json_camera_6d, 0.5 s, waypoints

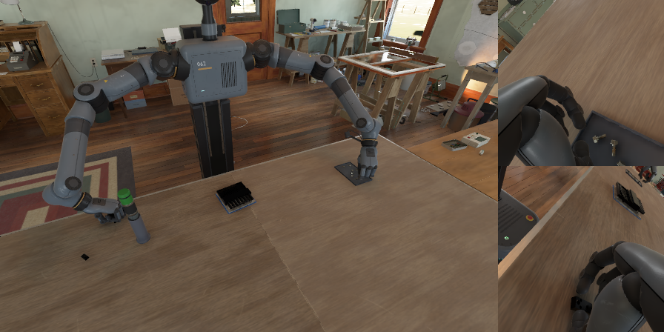R -511 207 935, 1 80 60, 95 -20 25, 10, tips 17 27 107, 25 63 109, 6 44 71, -13 41 63. L 495 46 1084, 1 80 60, 12 -60 79, 5, tips 17 -31 108, 25 -61 109, 6 -44 75, -13 -40 67. Base. Camera 722, -2 -80 -60
{"right": {"position": [-0.511, 0.207, 0.935], "rotation": [-0.320, -0.569, 0.757, 0.947, -0.203, 0.247], "gripper": 0.010, "thumb": [0.017, 0.027, 0.107], "index": [0.025, 0.063, 0.109], "middle": [0.006, 0.044, 0.071], "ring": [-0.013, 0.041, 0.063]}, "left": {"position": [0.495, 0.046, 1.084], "rotation": [-0.993, -0.064, 0.102, 0.120, -0.598, 0.793], "gripper": 0.005, "thumb": [0.017, -0.031, 0.108], "index": [0.025, -0.061, 0.109], "middle": [0.006, -0.044, 0.075], "ring": [-0.013, -0.040, 0.067]}, "base": [0.000, 0.000, 0.000]}

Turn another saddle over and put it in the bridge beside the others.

{"right": {"position": [-0.511, 0.199, 0.929], "rotation": [-0.320, -0.569, 0.757, 0.947, -0.203, 0.248], "gripper": 0.011, "thumb": [0.017, 0.027, 0.108], "index": [0.025, 0.065, 0.109], "middle": [0.006, 0.044, 0.074], "ring": [-0.013, 0.041, 0.066]}, "left": {"position": [0.495, 0.047, 1.084], "rotation": [-0.993, -0.064, 0.102, 0.120, -0.598, 0.793], "gripper": 0.004, "thumb": [0.017, -0.032, 0.108], "index": [0.025, -0.061, 0.109], "middle": [0.006, -0.044, 0.075], "ring": [-0.013, -0.040, 0.067]}, "base": [0.000, 0.000, 0.000]}
